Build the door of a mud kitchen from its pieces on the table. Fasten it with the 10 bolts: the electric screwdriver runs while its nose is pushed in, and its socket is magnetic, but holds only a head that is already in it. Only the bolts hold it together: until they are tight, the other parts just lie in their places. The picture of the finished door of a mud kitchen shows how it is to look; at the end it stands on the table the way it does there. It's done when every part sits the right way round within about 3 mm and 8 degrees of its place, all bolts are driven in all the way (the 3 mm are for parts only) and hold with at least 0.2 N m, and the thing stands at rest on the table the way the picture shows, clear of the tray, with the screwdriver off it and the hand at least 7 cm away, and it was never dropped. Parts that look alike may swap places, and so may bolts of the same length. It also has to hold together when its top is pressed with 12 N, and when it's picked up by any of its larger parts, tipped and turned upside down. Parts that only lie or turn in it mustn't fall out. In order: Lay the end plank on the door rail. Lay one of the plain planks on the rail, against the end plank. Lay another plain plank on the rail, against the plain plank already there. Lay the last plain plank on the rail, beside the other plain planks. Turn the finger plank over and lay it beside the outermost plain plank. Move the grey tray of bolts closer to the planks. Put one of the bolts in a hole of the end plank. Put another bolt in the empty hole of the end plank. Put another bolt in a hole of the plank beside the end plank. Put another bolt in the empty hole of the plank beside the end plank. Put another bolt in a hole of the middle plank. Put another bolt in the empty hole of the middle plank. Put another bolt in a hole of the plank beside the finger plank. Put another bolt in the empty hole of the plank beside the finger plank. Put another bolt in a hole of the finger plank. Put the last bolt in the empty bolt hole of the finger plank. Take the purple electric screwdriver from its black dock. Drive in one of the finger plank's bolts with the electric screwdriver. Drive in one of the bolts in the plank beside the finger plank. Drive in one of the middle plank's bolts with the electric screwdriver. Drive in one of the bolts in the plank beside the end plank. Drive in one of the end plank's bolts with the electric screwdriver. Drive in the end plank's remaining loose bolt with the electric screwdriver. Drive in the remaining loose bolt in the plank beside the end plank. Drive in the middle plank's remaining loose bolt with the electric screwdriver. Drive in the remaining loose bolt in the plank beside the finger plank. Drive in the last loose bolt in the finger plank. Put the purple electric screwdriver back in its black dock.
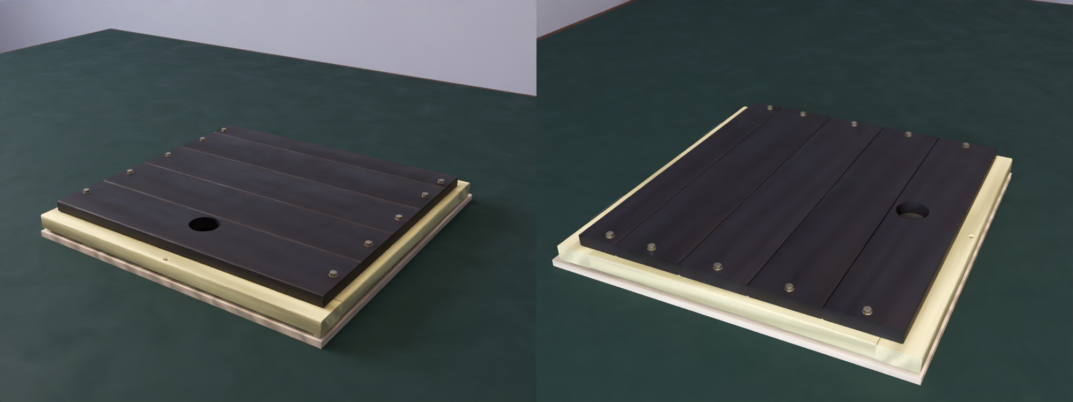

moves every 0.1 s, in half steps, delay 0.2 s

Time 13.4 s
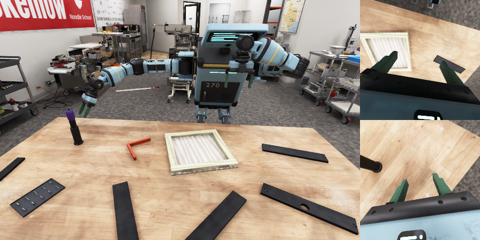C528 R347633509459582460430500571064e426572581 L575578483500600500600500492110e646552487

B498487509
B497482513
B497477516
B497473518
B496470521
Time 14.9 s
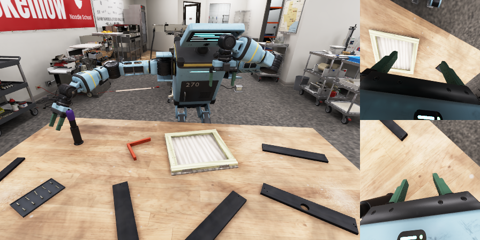C528 R326634469468582452417500555064e390573557 L555578491500600500599500513110e625552509

B498481513
B498486510
B499492506
B499497503
B499497502
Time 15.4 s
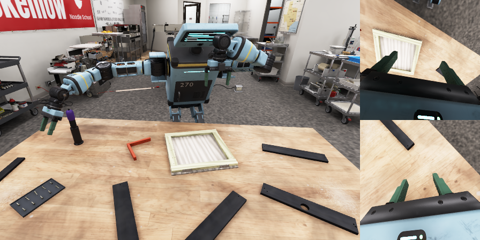C528 R322634458471582451414500551064e380573549 L549578492500600500598500518110e618552515

B497492506
B494486510
B492481514
B490476517
B488472521
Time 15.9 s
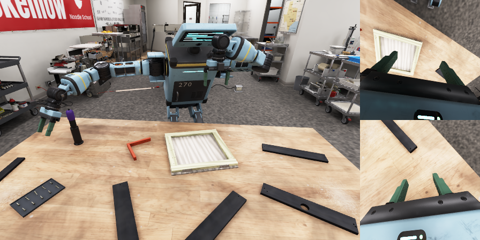C528 R321633455472582450413500549064e377573547 L547578494500600500598500520110e615552517

B487468523
B486466525
B485464526
B485463527
B486464527
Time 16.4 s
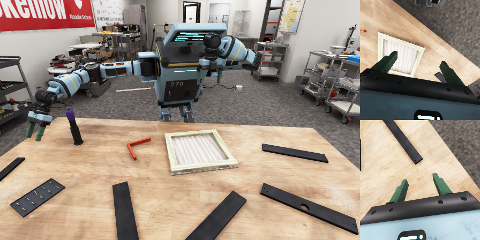C528 R316634442476582448409500541064e365573539 L538578500500600500596500528110e605552528

B486465527
B486467525
B487470523
B489473520
B491477517
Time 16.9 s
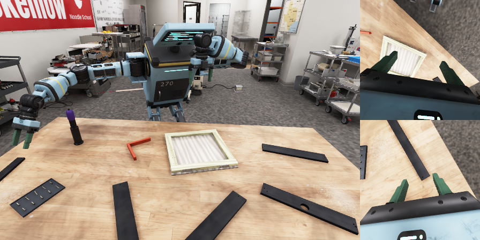C528 R312634426482582446405500532064e351573527 L527578506500600500593500538110e591552541

B493482513
B495488509
B497493505
B498497503
B496495504
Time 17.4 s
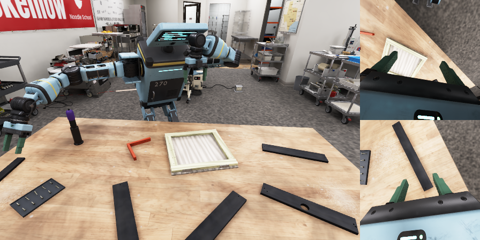C528 R310634418485582445404500527064e343573520 L521578509500600500591500542110e582552548

B492490509
B487483515
B482476520
B479471524
B477468527
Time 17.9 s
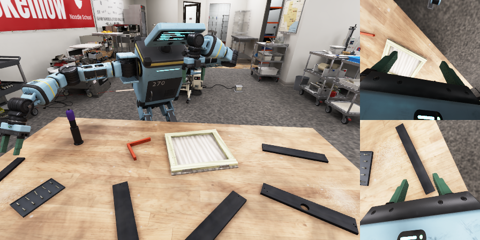C528 R310633414486582444403500524064e340573517 L518578512500600500589500546110e577552552

B475466529
B474465531
B473464531
B474465530
B476467528
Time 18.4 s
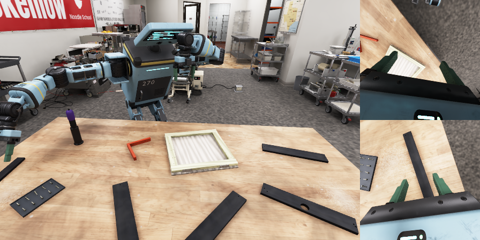C528 R309633402493582443401500513064e328573508 L505578522500600500584500555110e561552567

B478470526
B481474523
B484479519
B488485513
B493491508
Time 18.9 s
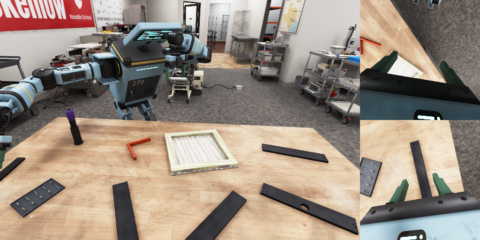C528 R309634391498582443400500503064e317573498 L492578530500600500578500563110e542552581

hold
hold
hold
hold
hold
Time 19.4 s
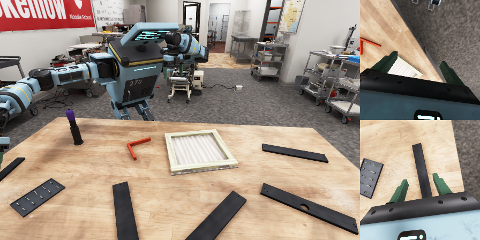C528 R310633388499582443400500501064e315573495 L490578531500600500577500564110e538552584

hold
hold
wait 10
R500502500
R497508500
R497518500500500500503
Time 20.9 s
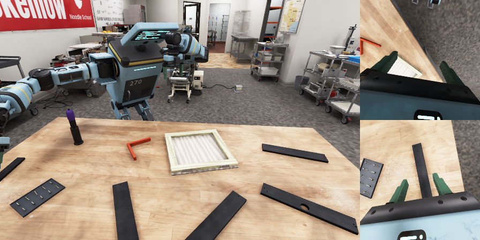C528 R310634388499582443400500501064e315573495 L490578531500600500577500564110e538552584

R497530500
R496538501500500500491
R494544499
R496544498
R497538500
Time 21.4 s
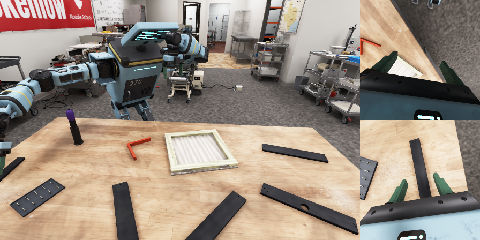C528 R309641388499582442400500501067e316573494 L490578531500600500577500564110e538552584

R498528501500498500500
R500518500
R500510500
R500504500
hold
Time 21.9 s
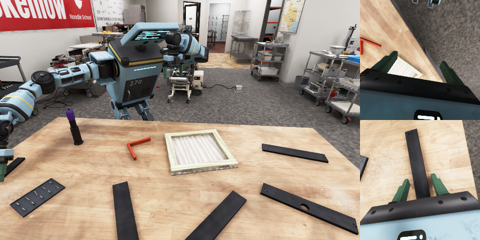C528 R308649388500582443400500500055e319575491 L490578531500600500577500564110e538552584

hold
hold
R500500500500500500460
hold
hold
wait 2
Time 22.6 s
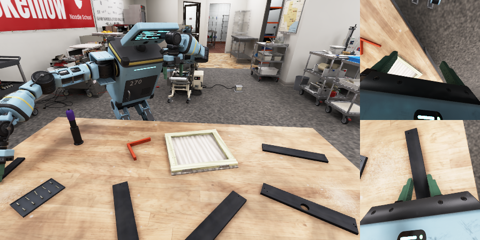C528 R308649388500582443400500500035e320575490 L490578531500600500577500564110e538552584

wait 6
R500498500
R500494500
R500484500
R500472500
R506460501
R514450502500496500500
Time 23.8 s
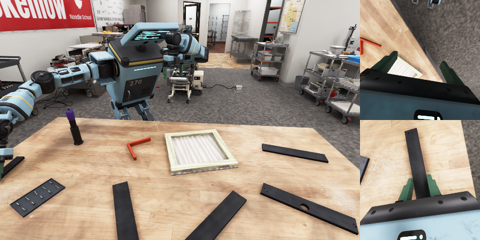C528 R308647388500582443400500500035e319575491 L490578531500600500577500564110e538552584

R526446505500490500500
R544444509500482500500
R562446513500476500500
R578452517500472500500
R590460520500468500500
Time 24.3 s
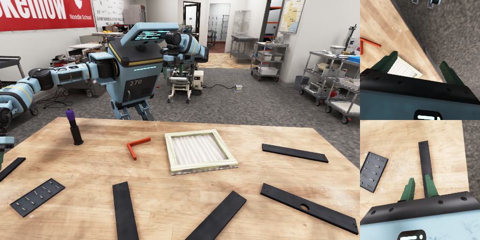C528 R316633390505582443400500491020e314572496 L490578531500600500577500564110e538552584

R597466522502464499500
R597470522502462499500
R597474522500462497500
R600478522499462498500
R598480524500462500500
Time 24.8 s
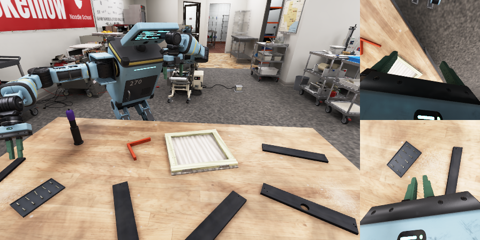C528 R340623395523582447408500460015e311571499 L490578531500600500577500564110e538552584

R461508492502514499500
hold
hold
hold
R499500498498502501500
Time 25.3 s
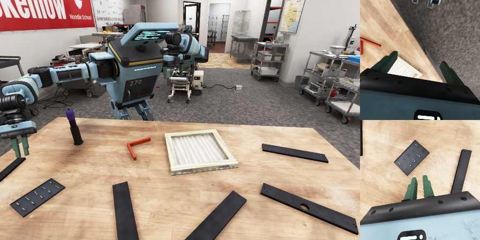C528 R344622396526582449411501455015e311570499 L490578531500600500577500564110e538552584

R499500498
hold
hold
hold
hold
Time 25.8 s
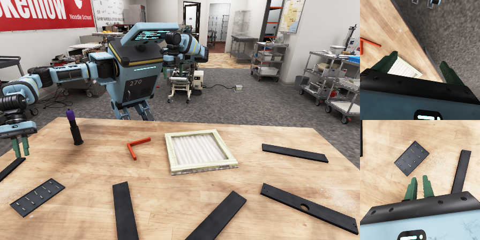C528 R344622396525582448410500456015e311570499 L490578531500600500577500564110e538552584

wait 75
R497500500
R490500497500504500500
R479504496503508500540
R464508492503514500540
R450510487500520500540
R434516485500528500534
R420522483501532502500
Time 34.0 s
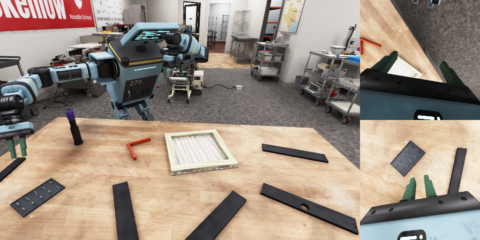C528 R339623395522582448408500461029e311570499 L490578531500600500577500564110e538552584

R416528481500534503500
R421530482498532501500
R434528485498528501500
R446526488498522501500
R464518492498514501500
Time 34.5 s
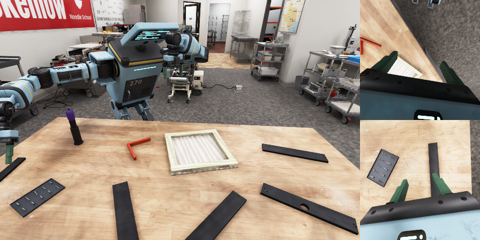C528 R319629390506582444401500489063e313571497 L490578531500600500577500564110e538552584

R478512497500508500500
R490506497500504500500
R496502498
hold
hold
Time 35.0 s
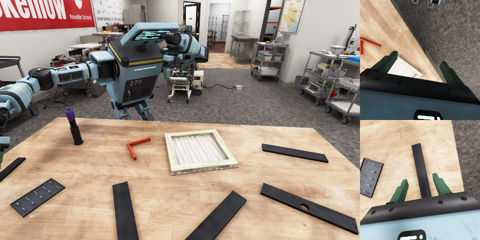C528 R310633389499582443400500501063e315572495 L490578531500600500577500564110e538552584

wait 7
R500504500
R498510501
R498520501500500500503
R497530500
R498538497500500500490
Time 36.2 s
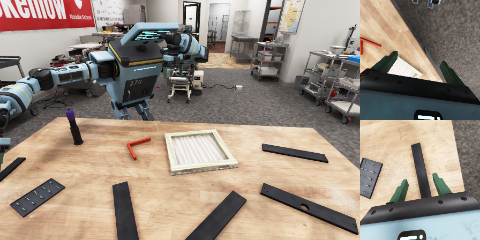C528 R310635389499582443400499501064e315572495 L490578531500600500577500564110e538552584

R496544498
R497544500
R498538501
R500526500
R498516501
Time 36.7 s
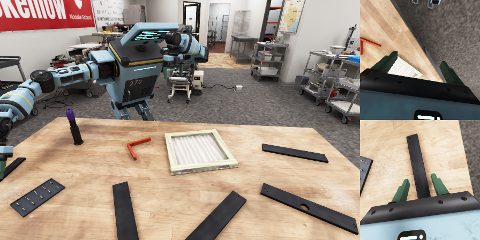C528 R309646388499582443400499501056e318574492 L490578531500600500577500564110e538552584

R500510500
hold
hold
hold
hold
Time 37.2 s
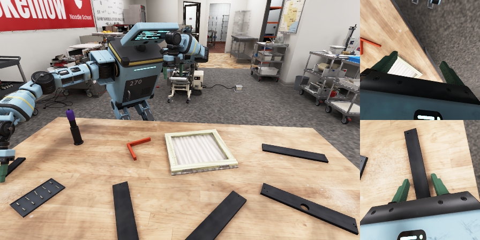C528 R309649388499582443400499501056e319576491 L490578531500600500577500564110e538552584

R500500500500500500460
hold
hold
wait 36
R500496500
R500490500
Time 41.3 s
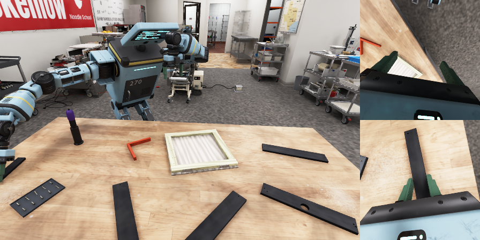C528 R309649388499582443400499501035e319576491 L490578531500600500577500564110e538552584

R500478500
R501464502
R510450503500496500500
R522442506500490500500
R540440510499484498500
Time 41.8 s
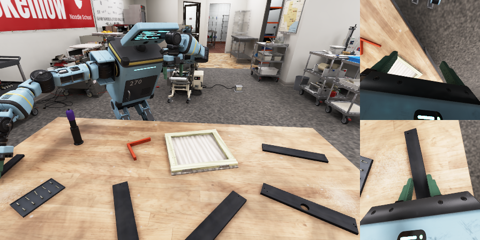C528 R309643388499582443400499501035e318574492 L490578531500600500577500564110e538552584

R554442515499476498500
R570450520500470500500
R584458525500464500500
R592466526500462500500
R593470527502460499500
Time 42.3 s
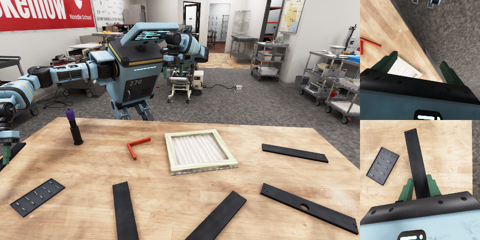C528 R323628392511582443402499480035e312570499 L490578531500600500577500564110e538552584

R593474527502460499500
R590476527500460500500
R592478529500460500500
R592478529500460497500
R592482529500460497500
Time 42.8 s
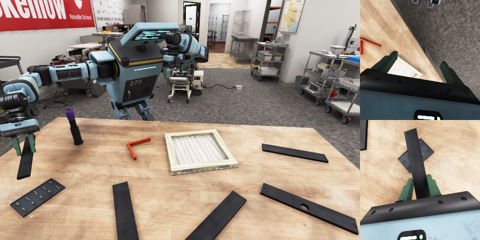C528 R348621400530582451416499446035e310568501 L490578531500600500577500564110e538552584

R593486530500460500500
R593488530500460500500
R593492530500460500500
R590496530500460500500
R590498530500460500500
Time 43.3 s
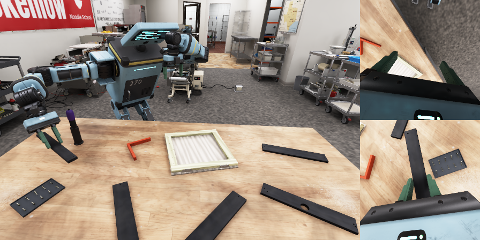C528 R373616408547582466442499419035e313569497 L490578531500600500577500564110e538552584

R589498528502462499500
R586500531502462499500
R573502527500466500500e532502473
R562502523500472500500
R545500516500482500500
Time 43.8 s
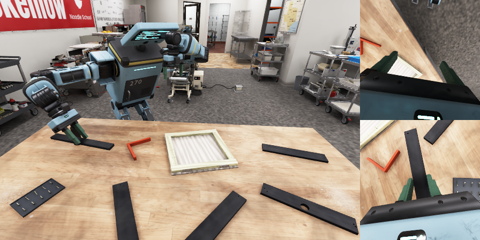C528 R397616416556582486475500403035e322572488 L490578531500600500577500564110e538552584

R528504511500488500500
R514500505
R506500501500498500500
hold
hold
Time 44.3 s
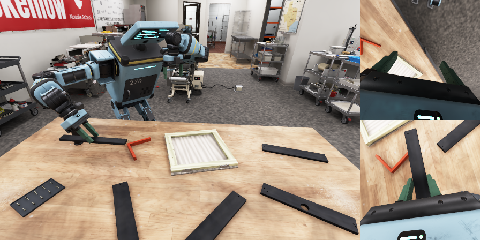C528 R406617419557582493488500401035e327573484 L490578531500600500577500564110e538551585

hold
B501501501
B506504504
B513510508
B520516513
B527522518
B533527522
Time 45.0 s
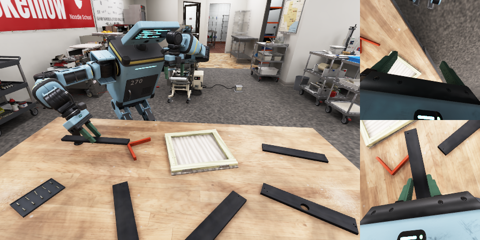C528 R411616419557582493489499401035e332573482 L493577531500600500576500565110e541551585

B538531525
B542534527
B544536528
B545537529
B544536530
